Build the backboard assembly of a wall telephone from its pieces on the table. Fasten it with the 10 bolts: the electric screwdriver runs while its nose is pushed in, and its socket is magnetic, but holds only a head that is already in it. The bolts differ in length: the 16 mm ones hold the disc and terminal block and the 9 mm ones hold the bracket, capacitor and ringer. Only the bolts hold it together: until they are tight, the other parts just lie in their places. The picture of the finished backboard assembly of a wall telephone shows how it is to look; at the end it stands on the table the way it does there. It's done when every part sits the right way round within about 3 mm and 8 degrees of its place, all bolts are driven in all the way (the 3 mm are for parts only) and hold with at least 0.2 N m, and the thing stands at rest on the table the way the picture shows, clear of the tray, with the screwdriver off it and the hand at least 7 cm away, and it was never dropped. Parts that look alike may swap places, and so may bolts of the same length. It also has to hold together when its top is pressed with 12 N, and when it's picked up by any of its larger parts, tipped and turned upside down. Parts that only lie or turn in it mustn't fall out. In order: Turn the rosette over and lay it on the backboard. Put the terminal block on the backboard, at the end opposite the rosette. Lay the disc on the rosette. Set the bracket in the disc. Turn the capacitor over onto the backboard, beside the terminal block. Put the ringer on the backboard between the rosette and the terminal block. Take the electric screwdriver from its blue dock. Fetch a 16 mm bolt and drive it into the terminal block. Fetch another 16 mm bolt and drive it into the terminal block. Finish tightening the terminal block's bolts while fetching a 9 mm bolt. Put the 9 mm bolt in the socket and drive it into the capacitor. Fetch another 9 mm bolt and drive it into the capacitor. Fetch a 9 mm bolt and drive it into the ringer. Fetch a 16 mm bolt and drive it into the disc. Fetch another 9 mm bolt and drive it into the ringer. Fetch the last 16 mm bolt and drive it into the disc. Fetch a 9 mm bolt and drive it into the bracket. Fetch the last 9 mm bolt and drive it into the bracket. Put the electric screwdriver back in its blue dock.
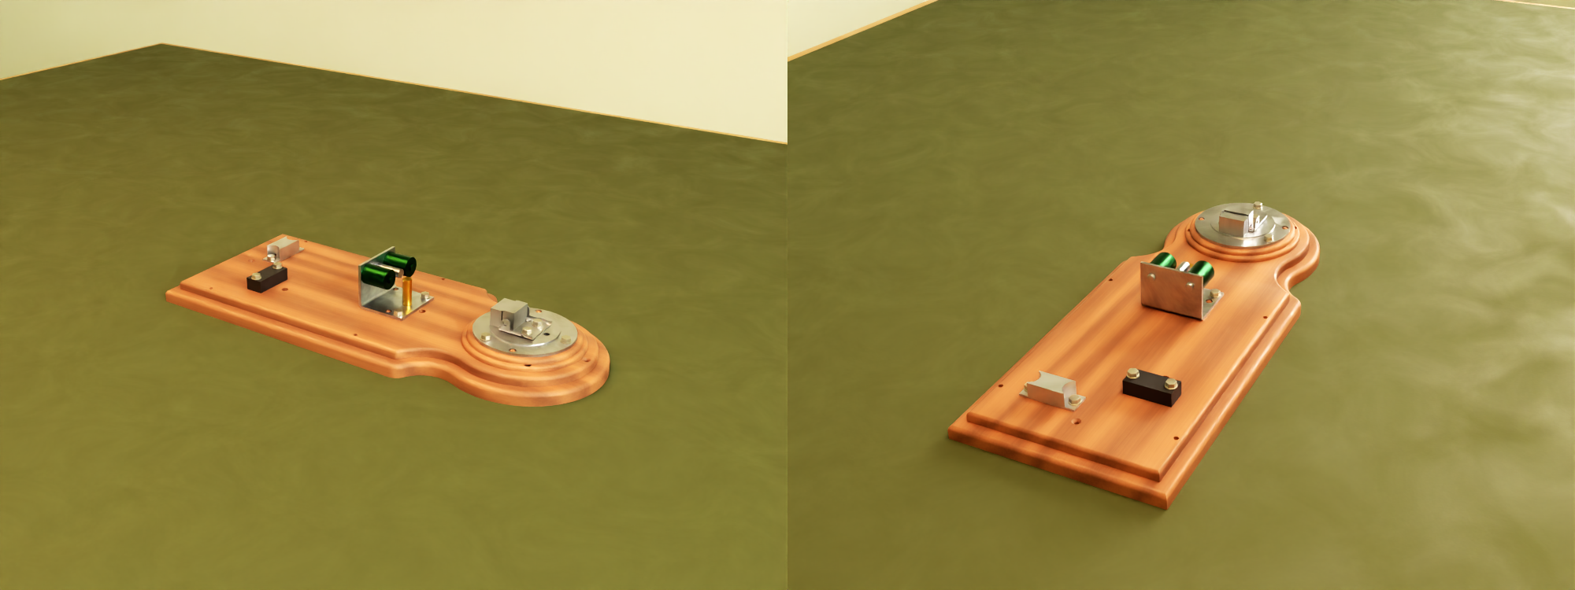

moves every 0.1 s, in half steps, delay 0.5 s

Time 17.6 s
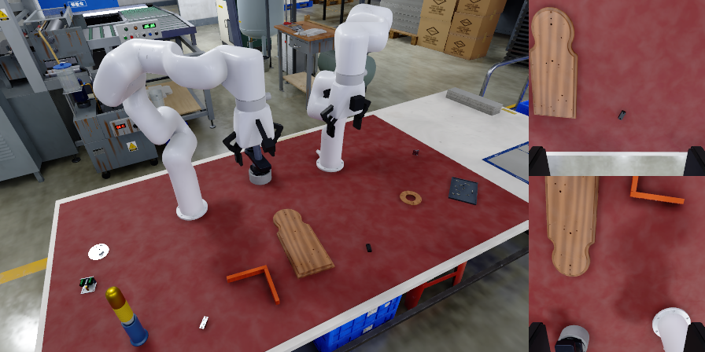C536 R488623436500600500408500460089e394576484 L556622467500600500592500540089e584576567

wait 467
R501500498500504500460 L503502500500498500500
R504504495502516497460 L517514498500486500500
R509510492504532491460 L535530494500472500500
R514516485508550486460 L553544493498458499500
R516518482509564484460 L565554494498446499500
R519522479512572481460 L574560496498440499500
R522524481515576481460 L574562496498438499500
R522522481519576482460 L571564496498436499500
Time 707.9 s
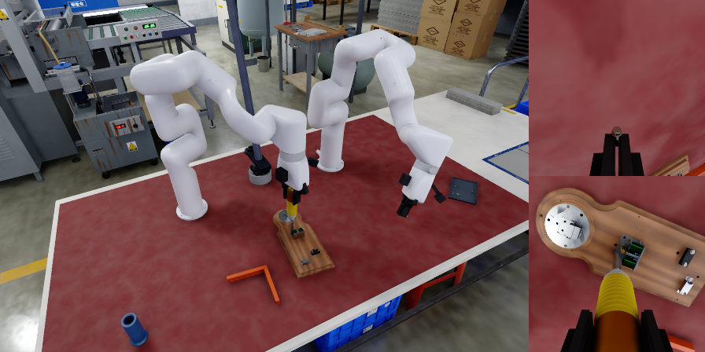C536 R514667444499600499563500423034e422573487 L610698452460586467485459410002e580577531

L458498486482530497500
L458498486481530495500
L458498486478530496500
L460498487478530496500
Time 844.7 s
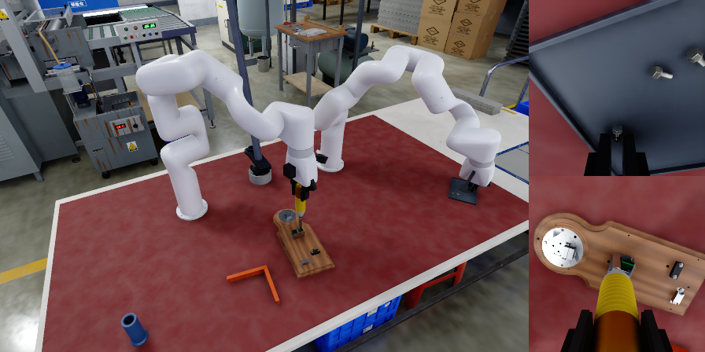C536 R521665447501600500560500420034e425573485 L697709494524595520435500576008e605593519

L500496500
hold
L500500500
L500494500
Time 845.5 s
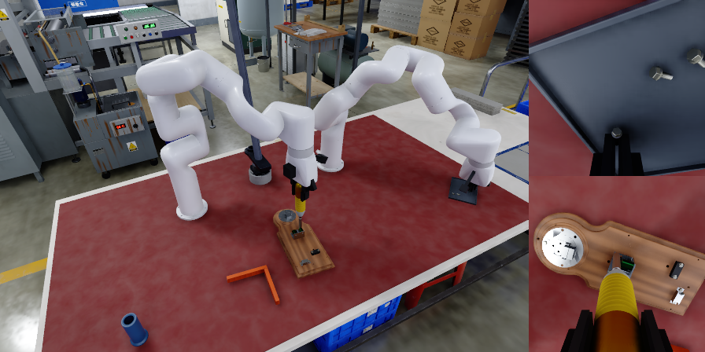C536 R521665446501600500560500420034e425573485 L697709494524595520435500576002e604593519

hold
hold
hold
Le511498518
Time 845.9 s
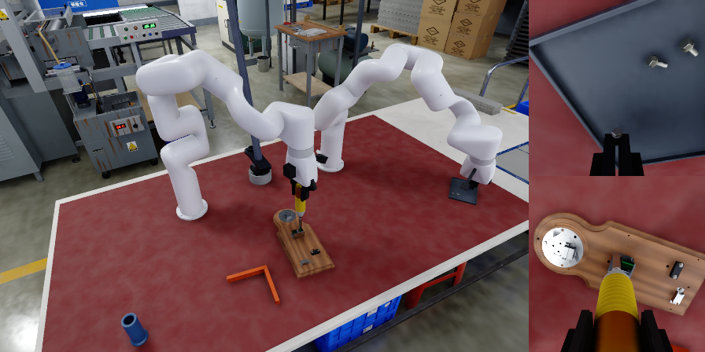C536 R521665446501600500560500420034e425573485 L697705494524595520435500576002e603591521

hold
hold
hold
hold
hold
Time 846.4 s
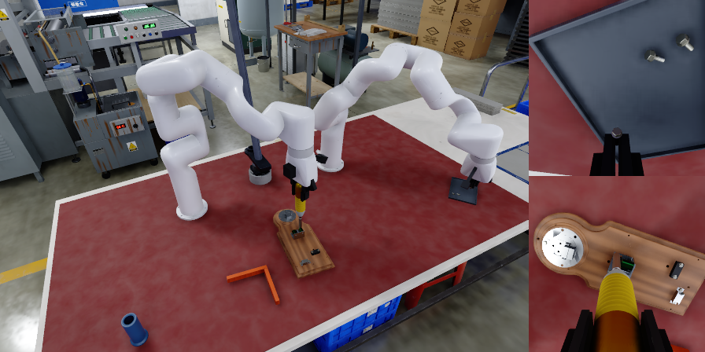C536 R521665447501600500560500420034e425573485 L697704494524595520435500576002e604591522

hold
hold
hold
hold
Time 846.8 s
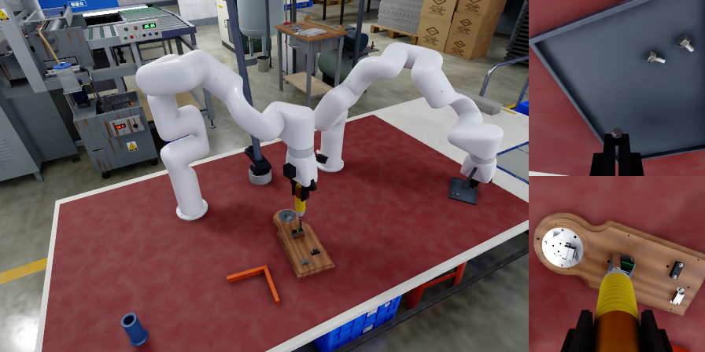C536 R521665447501600500560500420034e425573485 L697704494524595520435500576002e604591523

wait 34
R500500500 L497494500
R500504500 L491482498500500503500
R500508500 L476476489500502507500
R500512500 L446484479499506514500
R500514500 L417494470500508520500
L407496464499508524500
L403496462498508526500
L404498464498508526500
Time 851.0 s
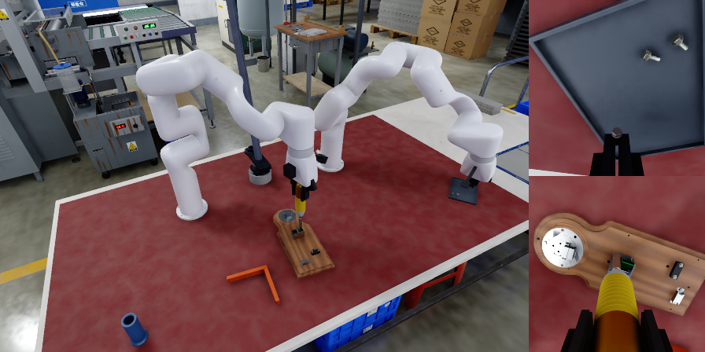C536 R521666446500600500560500420034e426573485 L696702494523595520436499576002e603589524

R497510500 L401498462498508526500
L399498464497508528500
L404496464495508526500
L401498462495510526500
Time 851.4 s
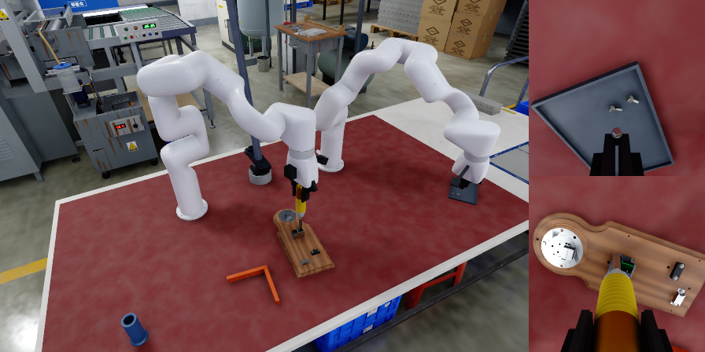C536 R521666446500600501560501420034e426574484 L678700487510598518441491580002e597585527

R499510502 L399496461493510525500
L404498464493508525500
L407496464493508525500
L401496462493508525500
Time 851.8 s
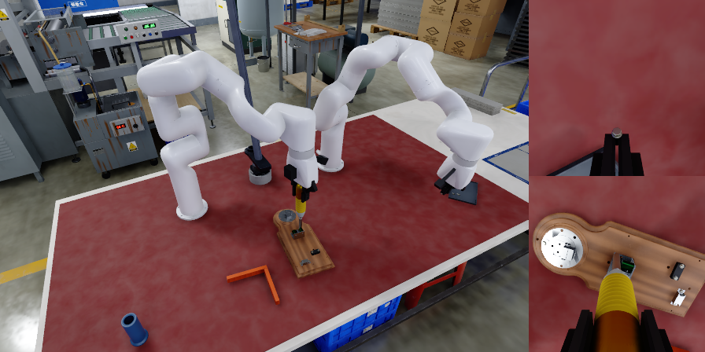C536 R521666446500600501560500420034e426574485 L657699479492598516449483584002e593582529

R497510500 L401496462492508524500
L402498463491508526500
L405498466491506526500
L407496464491506526500
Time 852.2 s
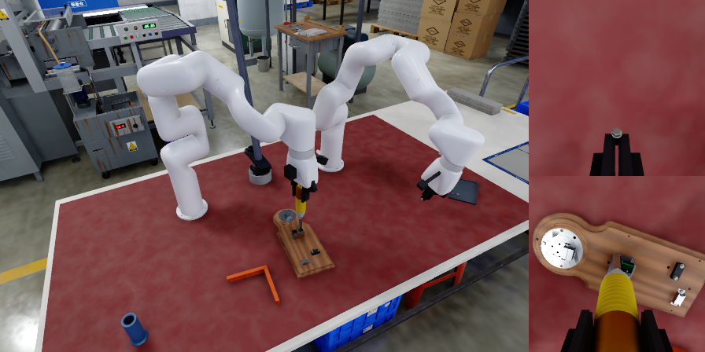C536 R521667446500600501560500420034e426574484 L636699471475596512458478588002e590581529

R499510502 L401496462491508526500
L401496462489508524500
L405498466489506522500
L405498466487506523500
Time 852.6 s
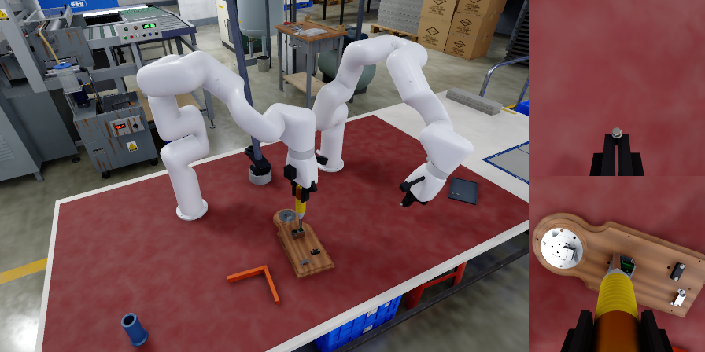C536 R521667446500600501560500420034e426574485 L614698463459591509468477592002e588581528

R498510499 L405496463487506523500
L403496462487504523500
L405496463487504523500
R499510502 L407496464487504523500
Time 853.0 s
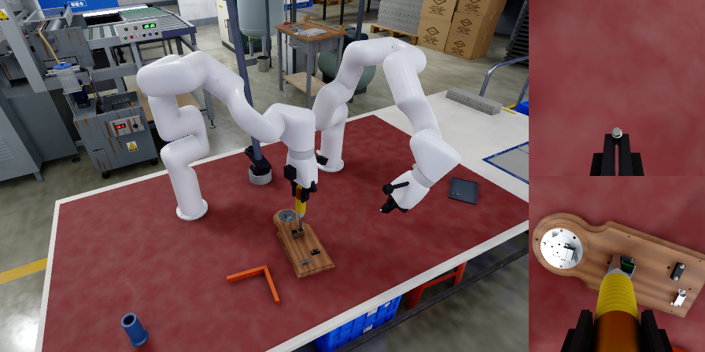C536 R521667446500600500560500420034e426574485 L593697455444582505478479595002e588581526

L407496464486504522500
L403494462485504523500
L405494463485502523500
L407496464486502522500
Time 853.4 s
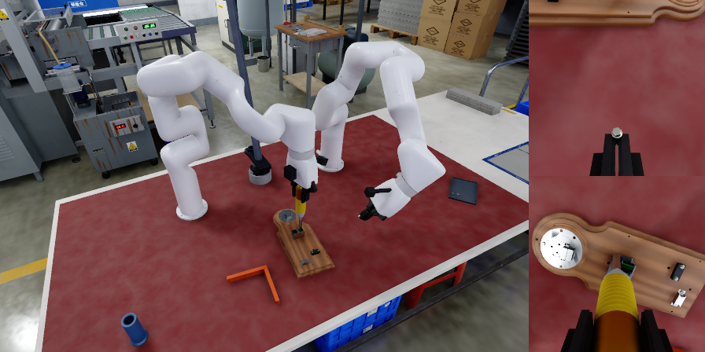C536 R521667446500600501560500420034e426574484 L571696447431572501486484598002e588583522

L417500467488502519500
L443510476490500513500
L465522486493500510500
L485536493
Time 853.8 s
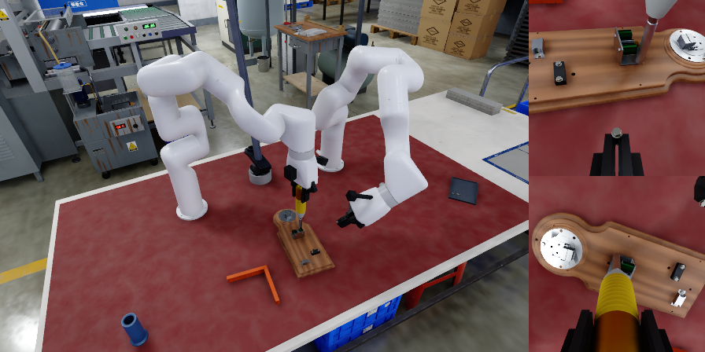C536 R521667446500600500560500420034e426574484 L551695439419559498491492599002e589587517

L495540496
L500536500
L500528500
L500520500
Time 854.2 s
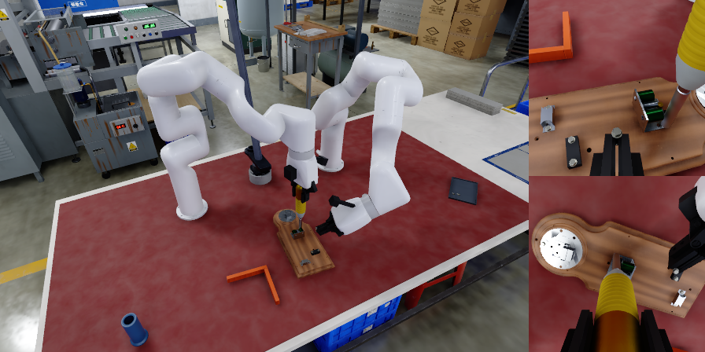C536 R521667446500600500560500420034e426574484 L535696433413548495493499600002e591592510

L501512498
L503506500
hold
hold
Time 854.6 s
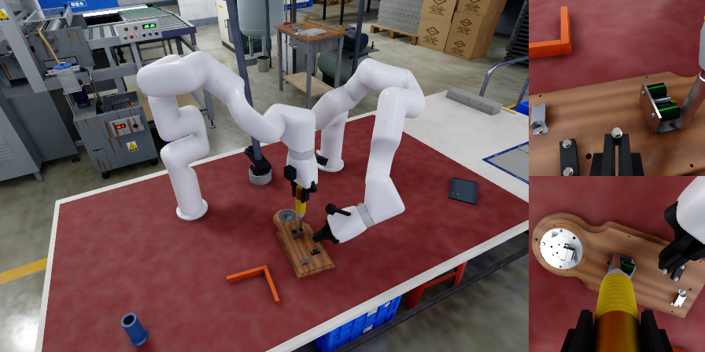C536 R521667446500600500560500420034e426574484 L533704432412547494493500600002e593597506

hold
Le518506503
hold
hold
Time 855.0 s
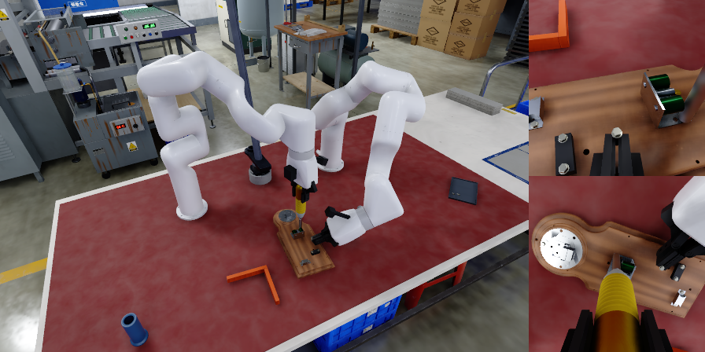C536 R521667446500600500560500420034e426574484 L533706432412547494494500600002e594598505

hold
hold
hold
hold
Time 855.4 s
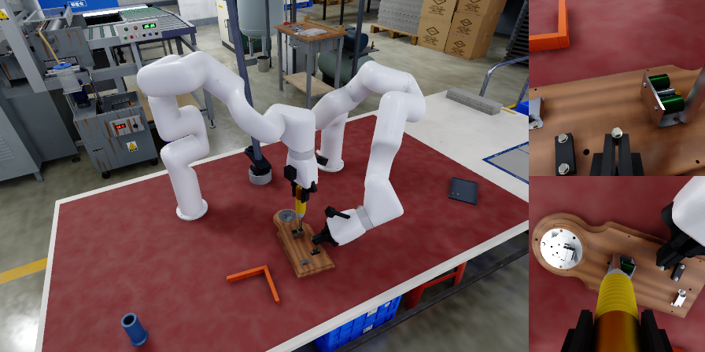C536 R521667446500600500560500420034e426574484 L533706432412547494494500600002e596598506

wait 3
R498504499
R498498499500496500500
R497492500500494500500
R497490500
R500478500500498500500
R503462500
R500460500
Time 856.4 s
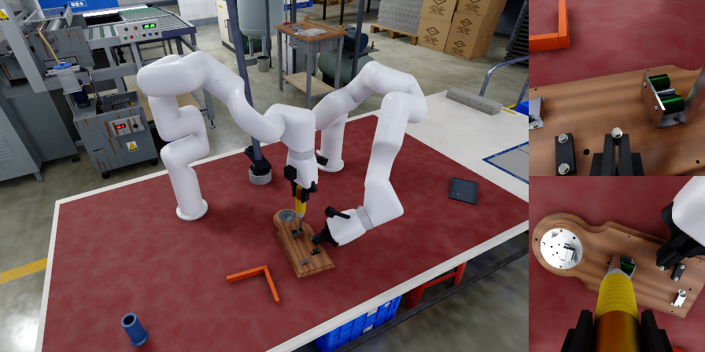C536 R521667446500600501560500420034e426574485 L533706432412547494494500600002e596598506

R500468500
R501476498
R500488500
hold
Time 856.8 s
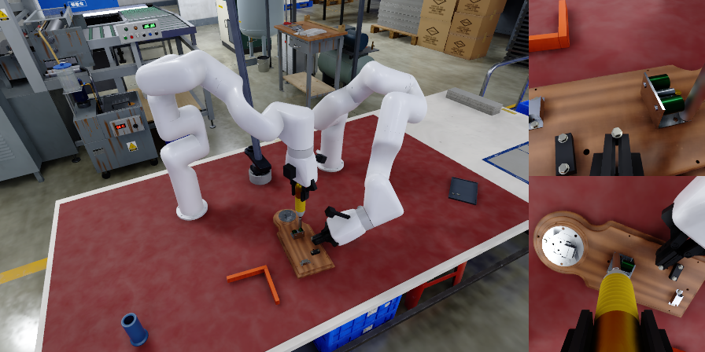C536 R521664446501600500562500422034e425573486 L533706432412547494494500600002e596598506

R500498500
hold
hold
hold
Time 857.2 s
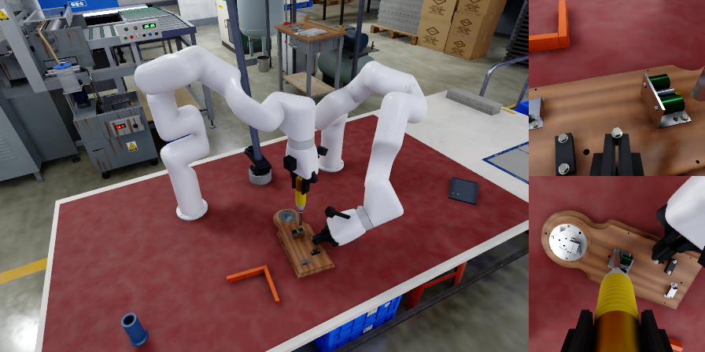C536 R521658447501600501562500422034e424573487 L533706432412547494494500600002e596598506

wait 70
R504488498500498500500 L502496501
R511472496500494500500 L505476504
R522450494500488500500 L514450508
R533434493500482500500 L532430514499500502500
R546422490498474499500 L550434520499500504500
R558418484500468500500 L565452527
R569430479500462500500 L561480529501502506500
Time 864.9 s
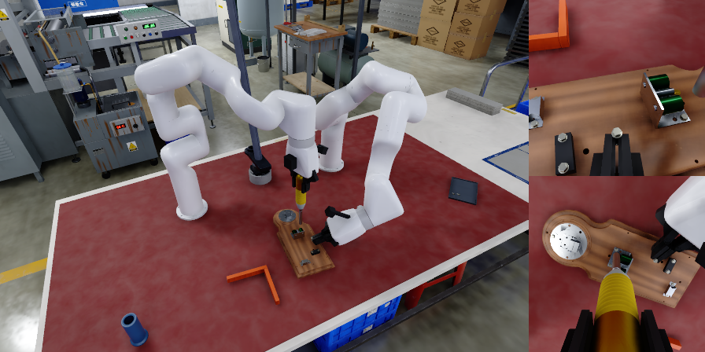C536 R522655446501600501564500423034e424573486 L534704433412547494493500600002e595597507

R574460476499458502500 L544506521
R566488480499462502500 L523516513
R545504484500472500500 L509512504
R526506492500484497500
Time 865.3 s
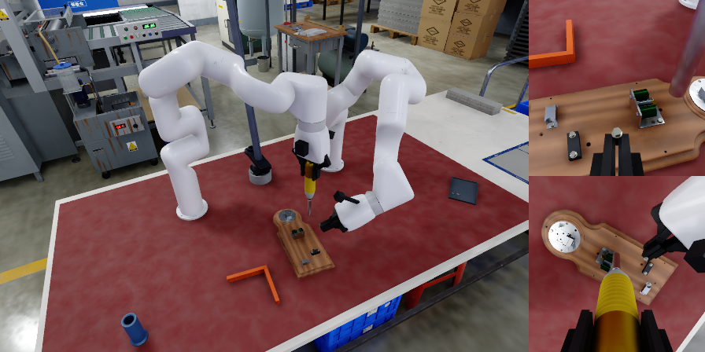C536 R531639444501600500577499436034e430575480 L543690437412546493492501600002e594588517

R511504498 L500500500
hold
hold
hold
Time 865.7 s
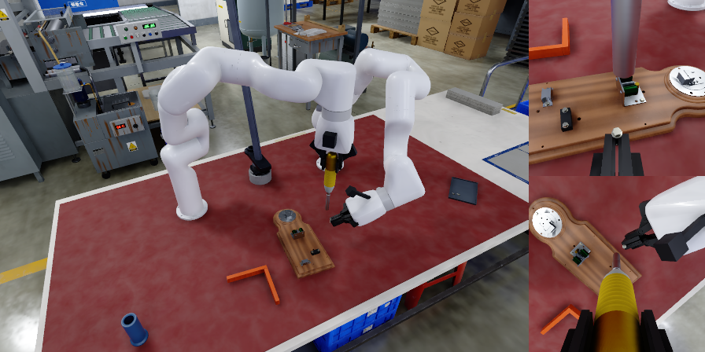C536 R544635439499600500591501459034e443580469 L550692440411544494493500600002e596589518

R500498500
hold
hold
hold
hold
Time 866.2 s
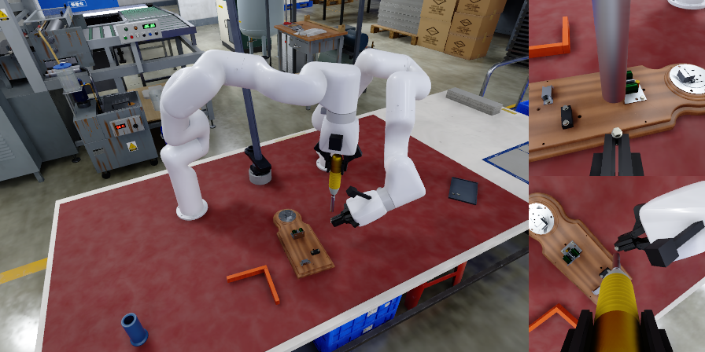C536 R546636439500600500592500461034e443581469 L550692440411544494493500600002e596589518

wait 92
R500504500
R502518501500502500500
R500528503
R500528503500502500500
R502518501
R500514500
R500512500
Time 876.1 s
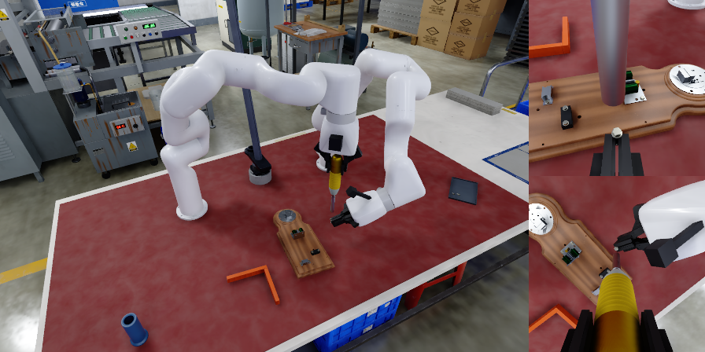C536 R546638439500600500592500461034e443581469 L550692440411544494493500600002e596589518

hold
hold
hold
hold
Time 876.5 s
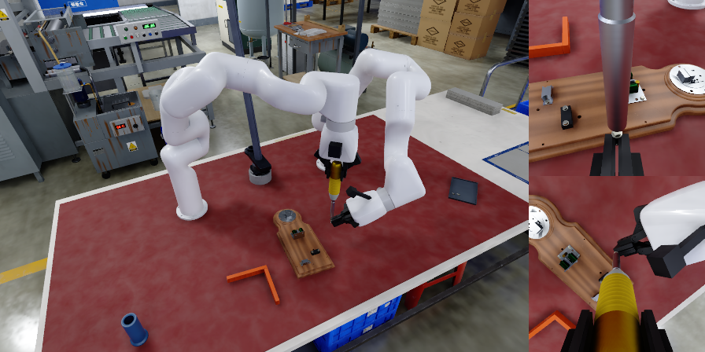C536 R546643439500600500592500460034e443580469 L550692440411544494493500600002e596589518

Re503498510
hold
hold
hold
hold
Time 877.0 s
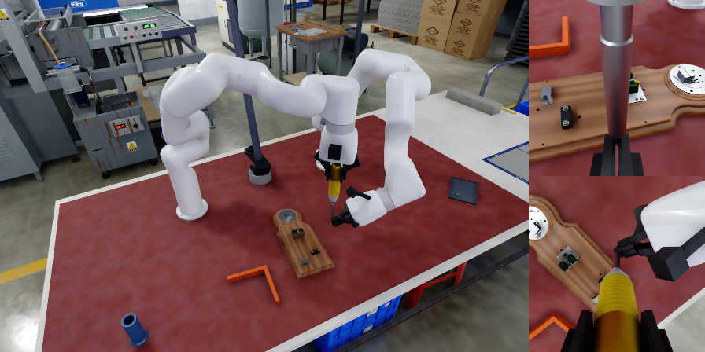C536 R546644439500600500592500460034e443580469 L550692440411544494493500600002e596589518

hold
hold
hold
hold
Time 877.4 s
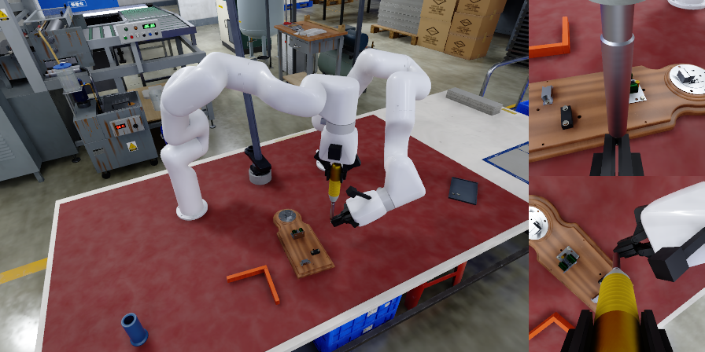C536 R546644439500600500592500460034e443580470 L550692440411544494493500600002e596589518

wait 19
R499498502497500500500
R499498504
hold
R500500500
R498506499
R498508499
hold
R500500500500504500500 L500498500
R500500500500512500500
